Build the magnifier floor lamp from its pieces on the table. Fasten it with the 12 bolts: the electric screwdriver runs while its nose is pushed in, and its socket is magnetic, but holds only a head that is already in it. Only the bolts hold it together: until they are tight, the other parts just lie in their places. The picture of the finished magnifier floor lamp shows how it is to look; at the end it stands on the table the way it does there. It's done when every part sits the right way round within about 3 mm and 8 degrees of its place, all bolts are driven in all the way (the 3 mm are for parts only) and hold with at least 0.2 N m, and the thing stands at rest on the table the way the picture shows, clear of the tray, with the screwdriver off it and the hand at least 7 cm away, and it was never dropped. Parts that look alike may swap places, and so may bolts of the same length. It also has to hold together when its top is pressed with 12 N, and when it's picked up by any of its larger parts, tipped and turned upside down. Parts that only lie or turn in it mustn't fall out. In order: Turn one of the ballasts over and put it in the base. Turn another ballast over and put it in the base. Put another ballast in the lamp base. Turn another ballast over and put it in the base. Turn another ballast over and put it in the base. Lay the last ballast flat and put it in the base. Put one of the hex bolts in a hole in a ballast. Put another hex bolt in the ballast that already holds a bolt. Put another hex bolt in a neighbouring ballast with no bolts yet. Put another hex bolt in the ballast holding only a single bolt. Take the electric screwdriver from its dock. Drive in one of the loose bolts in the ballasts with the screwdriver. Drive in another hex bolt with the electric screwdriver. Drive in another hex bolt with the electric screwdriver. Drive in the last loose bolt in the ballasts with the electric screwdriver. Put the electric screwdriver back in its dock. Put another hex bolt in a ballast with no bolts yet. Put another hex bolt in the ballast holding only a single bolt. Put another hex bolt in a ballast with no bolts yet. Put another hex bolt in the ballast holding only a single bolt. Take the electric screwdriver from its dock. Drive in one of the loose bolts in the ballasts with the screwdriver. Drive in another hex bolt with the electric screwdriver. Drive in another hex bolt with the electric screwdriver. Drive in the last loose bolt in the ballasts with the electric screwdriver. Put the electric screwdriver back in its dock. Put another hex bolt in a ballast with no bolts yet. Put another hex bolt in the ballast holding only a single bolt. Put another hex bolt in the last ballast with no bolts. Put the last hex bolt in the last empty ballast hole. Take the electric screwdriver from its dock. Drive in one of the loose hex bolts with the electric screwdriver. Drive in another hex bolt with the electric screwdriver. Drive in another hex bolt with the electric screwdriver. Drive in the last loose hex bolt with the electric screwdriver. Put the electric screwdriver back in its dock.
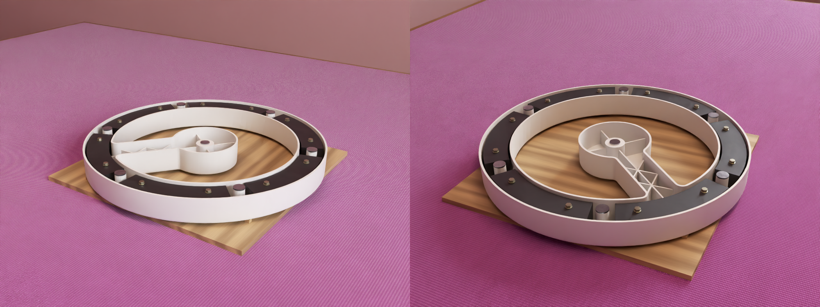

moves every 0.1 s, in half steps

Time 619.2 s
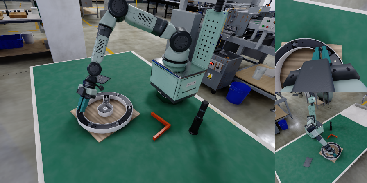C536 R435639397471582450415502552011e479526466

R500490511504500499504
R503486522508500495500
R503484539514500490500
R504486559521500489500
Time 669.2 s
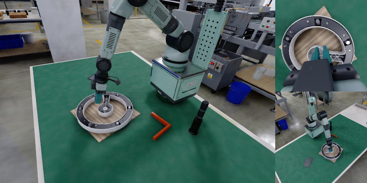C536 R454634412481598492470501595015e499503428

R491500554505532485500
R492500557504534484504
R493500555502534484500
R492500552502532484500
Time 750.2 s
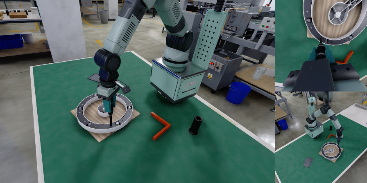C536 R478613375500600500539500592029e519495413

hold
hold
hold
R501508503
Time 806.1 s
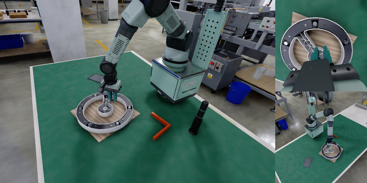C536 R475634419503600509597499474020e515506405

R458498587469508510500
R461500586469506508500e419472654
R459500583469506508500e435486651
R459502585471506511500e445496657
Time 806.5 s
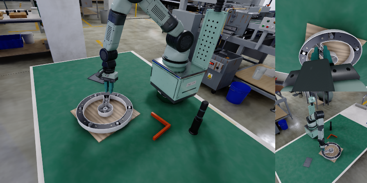C536 R466634437497599487595499469018e498500437

R457504589470506513500
R457506589468506512503
R455508588468508512500
R455510590468508512505
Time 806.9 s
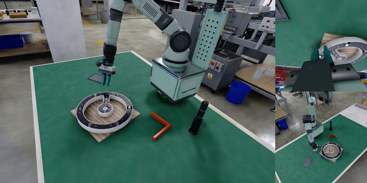C536 R457636456487593465593500464023e491503472

R456510586470506513500
R457512589470508513500
R458512587470508513500
R457514589469506514500
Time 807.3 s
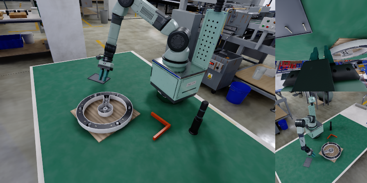C536 R448638475477581447591500460023e491513495

R457514589469506514500
R459516583472508513503
R464516576476508513500
R471514562481506510500
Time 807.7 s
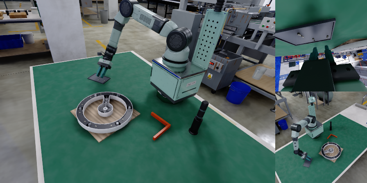C536 R440641492467567434590500455026e492528512

R478510543487504508500
R487508529490502505500
R493504512
hold
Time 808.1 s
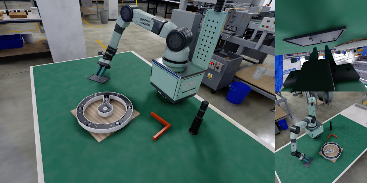C536 R437642497464562430589500454026e493536517

hold
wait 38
R500500500500500500485
R501502498
R501506498
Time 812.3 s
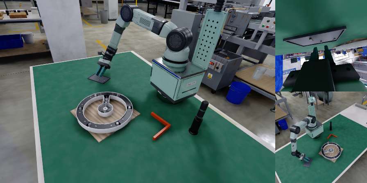C536 R437643497464562430589500454016e493536517

R500512494500502500500
R499516491
R501516492
R500512494
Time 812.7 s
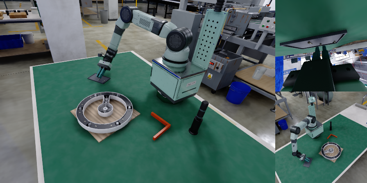C536 R437646495464562430589500454011e493538517

R499510497500502500500
R498510499
R500508500
R501506498
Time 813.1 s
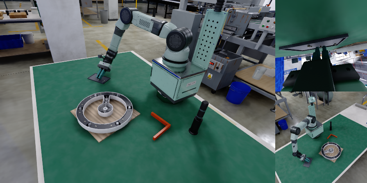C536 R437648495463562431588500453011e493539517

hold
hold
R502502501500500500489
hold
R500502500
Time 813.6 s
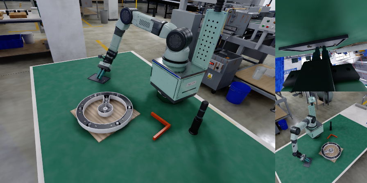C536 R437648495463562431588500453007e493540517

hold
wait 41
R500500500
R500496500
R501492496
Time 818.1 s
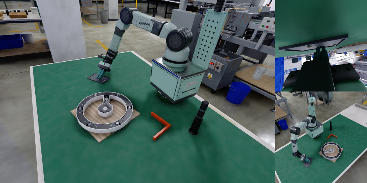C536 R437648495463562431588500453006e493539517

R507484486505500498500
R516478474510500495500
R526472458516500491500
R535472445521498489500
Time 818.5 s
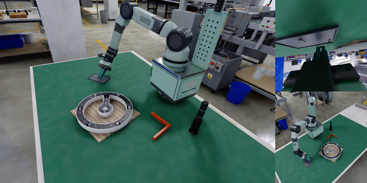C536 R441643490465568435588500452006e493530513

R542474430527498484500
R549478424530500483500
R553480419532500482500e497422409
R552482421532500482500
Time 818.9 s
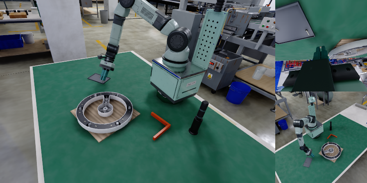C536 R450638474474583451588500453006e492512498

R553484419531498484500
R552488421531500484500
R553490419532500482500
R552492421532500482500
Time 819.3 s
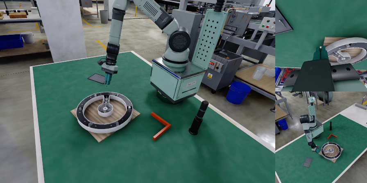C536 R461635457485595472588500453006e493501476

R549492424530498483500e515474335
R544494431527500484500
R543496435526500486500e541498328
R545496433526500486500e555506337
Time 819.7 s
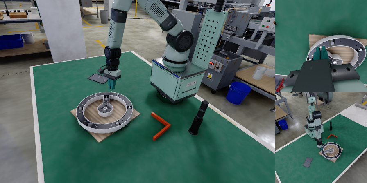C536 R471634442496600492588500453006e498498441

R549496428529500485500e569516338
R550498427531500484500
R553500424531500484500
R555502420534500483500e597556367
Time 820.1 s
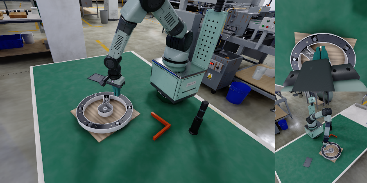C536 R482633426508599514588500453006e515504407

R553504419534502483500
R552506421531502484500
R551508423530500483500
R545508433526500486500
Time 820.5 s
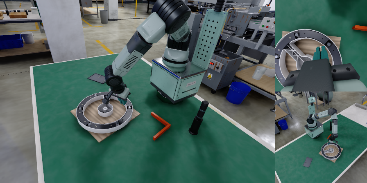C536 R492634410520591537588500453006e532517387

R537508445521500489500
R524506464513500492500
R514504478508500495500
R508502490
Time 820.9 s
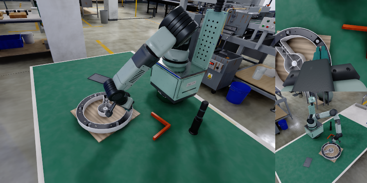C536 R498635401525584548588500453006e537525381

hold
hold
hold
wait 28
R500502500
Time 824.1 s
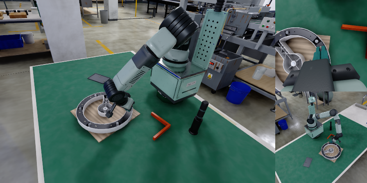C536 R499635400525584548588500453006e537525381

R498504499
R498506499
R500508500
R500510500
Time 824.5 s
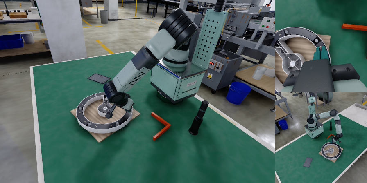C536 R498637400525584548588500453006e537526381

R500510500
R500508500
R501506498
R500504500
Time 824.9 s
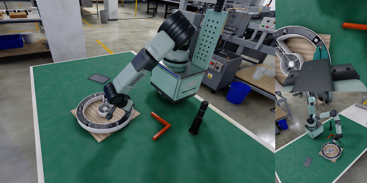C536 R498639400525584548588500453006e537527381

R500504500
R500504500
R500504500
hold
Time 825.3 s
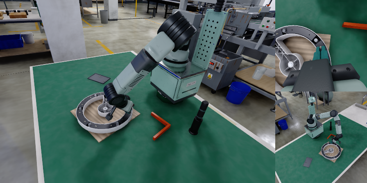C536 R498639400525584548588500453006e536528381

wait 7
R500500500500500500514
R500500500500500500505
hold
hold
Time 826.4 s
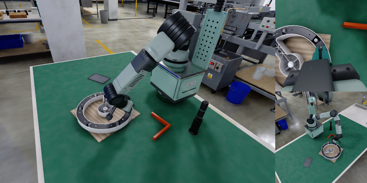C536 R498639400525584548588500453011e536528381

hold
hold
hold
hold
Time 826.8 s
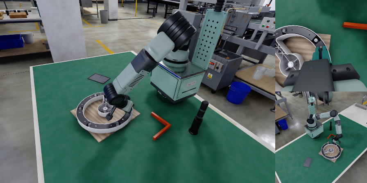C536 R498639400525584548588500453011e536528381

hold
hold
hold
hold
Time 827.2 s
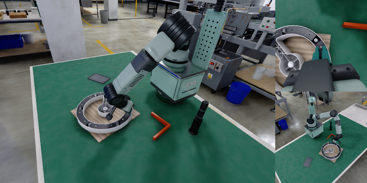C536 R498639400525584548588500453011e536528381

hold
hold
hold
hold
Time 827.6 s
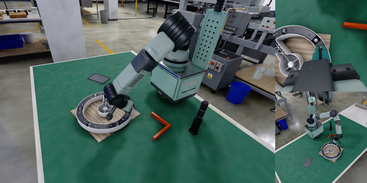C536 R498639400525584548588500453011e536528381

hold
hold
hold
hold
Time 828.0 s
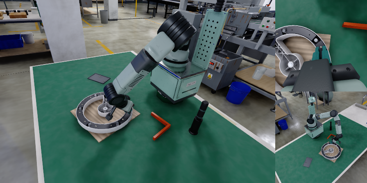C536 R498639400525584548588500453011e536528381

hold
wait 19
R499496502
R497492508497502501504
R491486518492502504500
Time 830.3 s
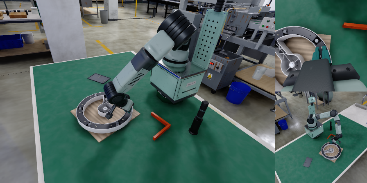C536 R498638402525585546588500452011e536527381

R482484532485502505500
R473484546480504508500
R466486560475506510500
R462488569470506513500
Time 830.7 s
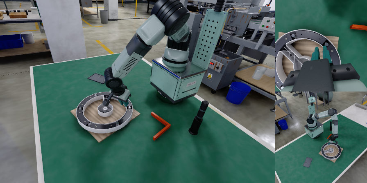C536 R492635412521593531586498450015e530517388

R460492575467506514500
R458494574467506514500
R456494575469506514505
R458496574469506514500
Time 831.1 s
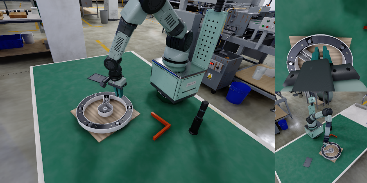C536 R483634428511599508585494447015e513504409

R459498572469506514503e420460650
R456498575469506516500e428472657
R456500575469504516500e441488651
R457504578469504516500e451500654
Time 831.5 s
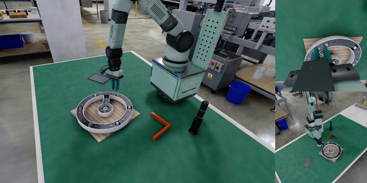C536 R474634444500599484583491445018e498498441

R456506575468504518503
R452506579468504518500e472520643
R452506579468502518504
R454510579468502518500
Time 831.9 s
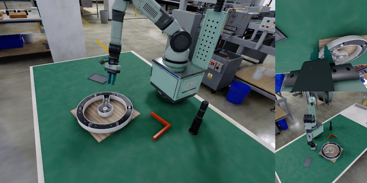C536 R465636461487592462583489445022e492502470

R454512579468504518500
R455512577468502518500
R457512578470502519503
R456516580470504519500
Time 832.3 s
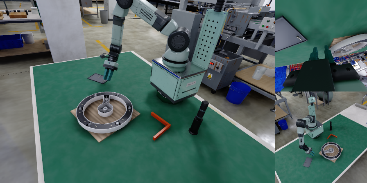C536 R455638477475578443583488446025e489513492

R458516574472504520500
R465516566475502516500
R473514550482500515500
R481510534488502510500
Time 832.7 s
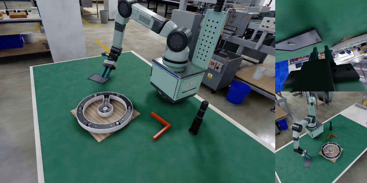C536 R449641490466565432584489447025e490527508

R489506519492502505500
R495504509
hold
hold
hold
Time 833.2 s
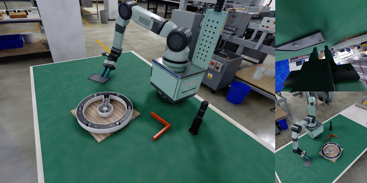C536 R448642492465562430584488447025e491530511

hold
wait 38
R500500500500500500485
R501502498
R499506496
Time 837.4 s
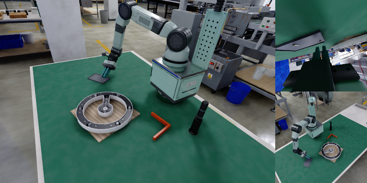C536 R448642491465562430584488447010e491530510

R500512494
R500516494
R500516494
R500514494
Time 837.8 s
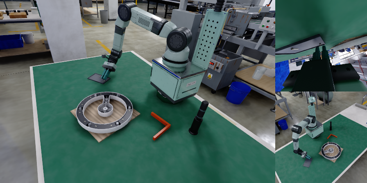C536 R448646490465562430584488447010e490533511

R499512496
R500510500
R499506502500496500500
R499502502500492500500
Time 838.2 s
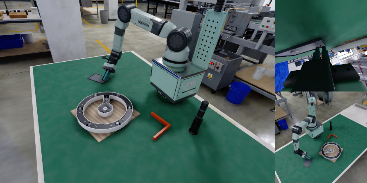C536 R448647490466562429585488449010e489535511

R497502501499490502500
R497500501499490502500
R498500499500490500500
R498500499500490500500
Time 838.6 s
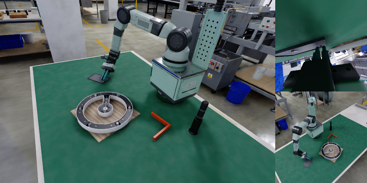C536 R447647490471562427589489455010e489536510

R500500500499492502500
R499500502502494507500
R500502500505498510500
R500504500507500511500
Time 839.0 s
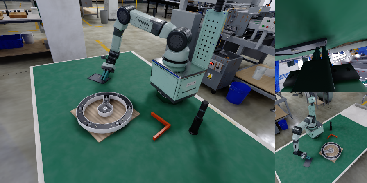C536 R447648490470562427591494458010e489537510

R500502500505500510500
R500502500504500508500
R502502501502500505500
hold
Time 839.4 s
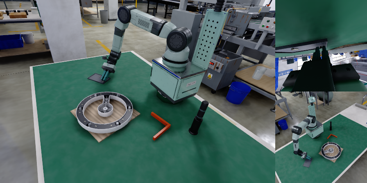C536 R447648490467562429591500458010e490536511

hold
R501502498500500500490
hold
hold
hold
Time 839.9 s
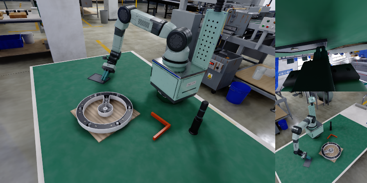C536 R447648490467562429591500458006e490536512

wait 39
R500498500
R500494500
R502488494503500499500
R510482484506500496500
